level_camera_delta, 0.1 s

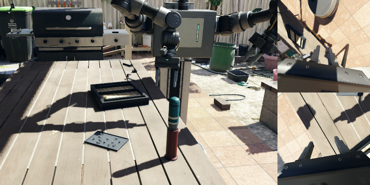R 128 377 1158, -7 93 -35, -99 -1 16, 70. L 501 275 1193, -50 85 13, 51 42 -75, 26. Base. Camera 543, 1 34 94, 100 -2 0

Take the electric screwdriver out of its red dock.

R503487440487500501500 B500500500
